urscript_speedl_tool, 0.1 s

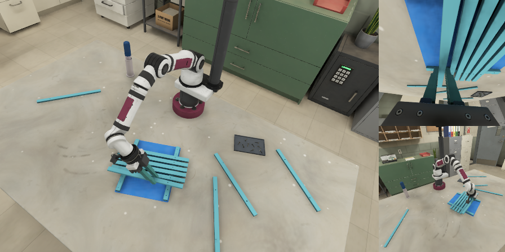R -64 848 453, 52 85 -12, 23 0 97, 17. Camera 902, 7 75 65, 100 -9 0

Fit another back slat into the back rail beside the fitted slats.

speedl(in_tool([0.013, -0.003, 0.021, -0.04, 0.00, 0.02]), a=5)
rq_move(254)
